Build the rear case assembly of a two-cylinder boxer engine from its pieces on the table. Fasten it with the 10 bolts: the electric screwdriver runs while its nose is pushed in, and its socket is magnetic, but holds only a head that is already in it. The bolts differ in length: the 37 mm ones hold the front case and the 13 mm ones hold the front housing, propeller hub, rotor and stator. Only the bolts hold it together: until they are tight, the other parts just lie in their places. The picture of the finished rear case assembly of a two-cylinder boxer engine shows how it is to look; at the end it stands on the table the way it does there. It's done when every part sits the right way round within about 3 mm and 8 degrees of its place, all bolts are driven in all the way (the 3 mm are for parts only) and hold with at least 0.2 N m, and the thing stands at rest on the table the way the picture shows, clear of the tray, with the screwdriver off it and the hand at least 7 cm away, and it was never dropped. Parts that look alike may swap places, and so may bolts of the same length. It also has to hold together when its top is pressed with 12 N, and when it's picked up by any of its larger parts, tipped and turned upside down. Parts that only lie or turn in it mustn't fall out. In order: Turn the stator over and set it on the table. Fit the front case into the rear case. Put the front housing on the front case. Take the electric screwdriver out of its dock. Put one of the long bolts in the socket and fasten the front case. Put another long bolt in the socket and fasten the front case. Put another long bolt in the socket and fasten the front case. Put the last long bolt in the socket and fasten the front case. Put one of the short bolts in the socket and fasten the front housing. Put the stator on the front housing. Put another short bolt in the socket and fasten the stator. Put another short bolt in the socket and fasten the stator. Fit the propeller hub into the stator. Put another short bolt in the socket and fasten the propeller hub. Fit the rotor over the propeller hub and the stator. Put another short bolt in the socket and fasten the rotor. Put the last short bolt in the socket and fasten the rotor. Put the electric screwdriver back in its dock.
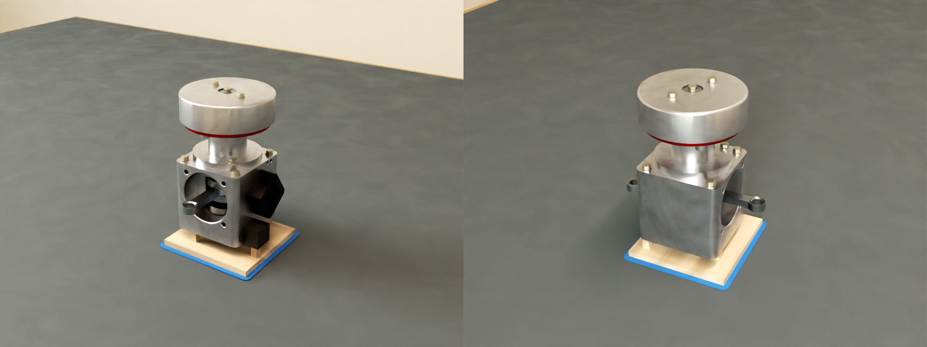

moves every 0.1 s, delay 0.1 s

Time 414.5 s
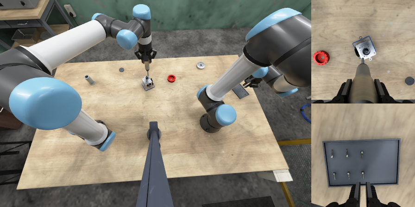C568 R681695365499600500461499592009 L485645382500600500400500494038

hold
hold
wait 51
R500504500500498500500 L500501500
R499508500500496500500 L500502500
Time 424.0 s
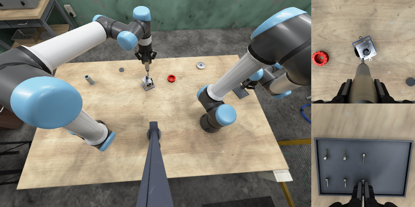C568 R681703366499600500455499589002 L485647382500600500400500494038

R499494500
R494489501499500501500
R486487503498500503500 L499504500
R476486505497499505500
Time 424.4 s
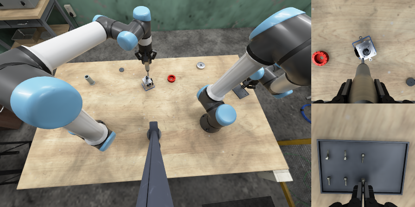C568 R680700366498600500455499589002 L485647382500600500400500494038

R466488506496499508500 L500503500
R460489507495500510500
R456489508494500511500
R454489508494499511500
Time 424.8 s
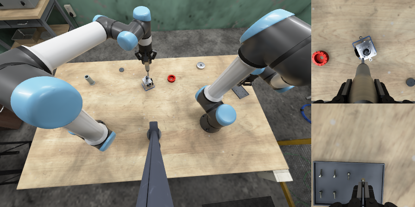C568 R666695368488599494454500589002 L485647382500600500400500493038

R453489509494499512500 L500504499
R453489509494500512500
R454490509494500511500
R455490509494499511500
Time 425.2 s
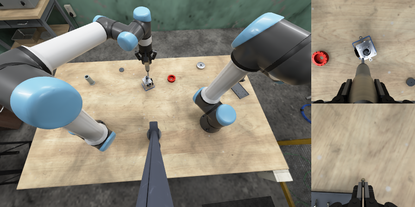C568 R646690372473595485454501589002 L485647382500600501400500494038

R455490509494499512500
R454491508494500512500
R455491507495500511500 L499504500
R454490508495500511500
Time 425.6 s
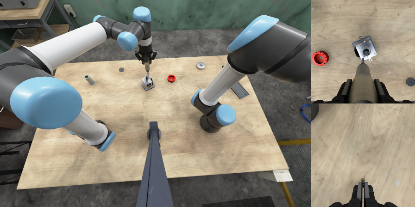C568 R626685376460588476452502588002 L485647382500600501400500494038

R454490509494500512500
R455490509494500512500
R455490509494500512500
R455491509494500511500
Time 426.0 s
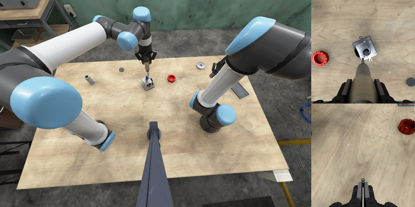C568 R606681379447579469451502587002 L485647382500600500400500494038

R455491509494500511500 L500504500
R455490509495500511500 L500505500
R455491509495500512500
R455491509494501512500
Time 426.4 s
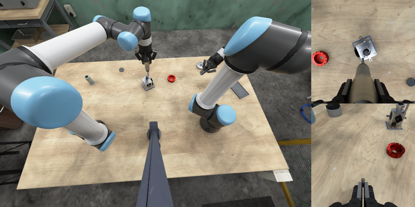C568 R586676383436567462450502587002 L485647382500600500400500494038

R455490509494501511500
R455489509494500511500
R455489509494500511500
R454490509494500512500
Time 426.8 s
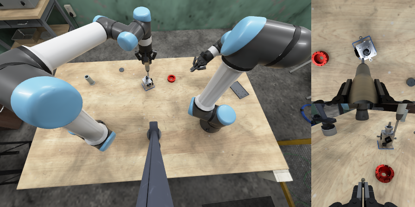C568 R566672387427553456449502586002 L485647382500600500400500494038

R454490510494501512500 L499505499
R454490510494501512500
R455489510494500511500
R455489510494500511500
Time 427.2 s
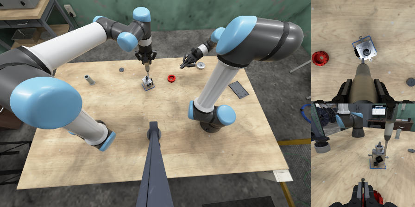C568 R546667391421537452449502586002 L485647382500600501400500494038

R456490509494501511500
R459492509494501511500
R464493508495501510500
R474494506496501507500
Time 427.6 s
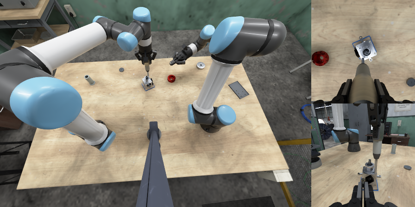C568 R527662395417521449448501585002 L485647382500600501400500494038

R484496504498500505500
R492499503499500503500
hold
hold
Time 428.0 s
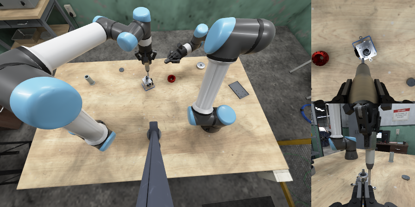C568 R519660396415513448448500585002 L485647382500600501400500494038

hold
R500500500
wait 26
L500502500
L500498500
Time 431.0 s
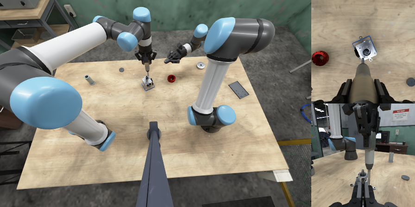C568 R519661396415512449448501586002 L485647382500600501400500494038

L500491500
L500483500
L502472500
L504465501
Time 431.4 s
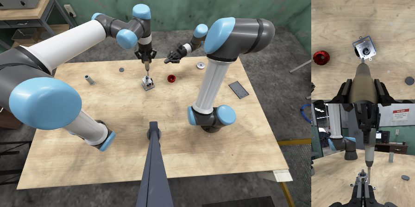C568 R519661396415512449448501586002 L485643382500600501400500494038

L507461503
L509459504
L512459505
L514460507
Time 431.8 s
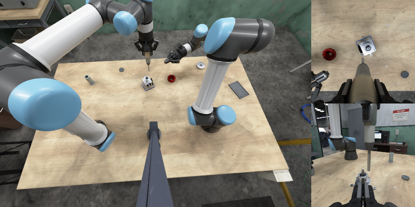C568 R519661396415512448448501585002 L488627383500600501400500494038

L519466509
L525473511
L532483514
L538490516
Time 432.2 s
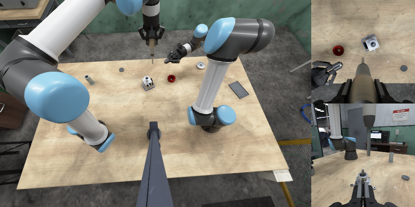C568 R519661396415512448448501585002 L496612387500600501400500494038

L539493516
L534493514
L525493510
L515494507
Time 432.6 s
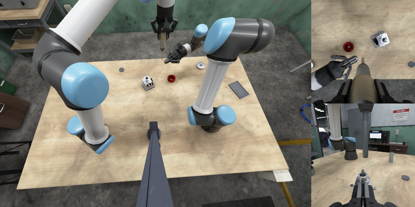C568 R519661396415512448448501585002 L512608393499600500400499494038

L507496503
L503499501
hold
hold
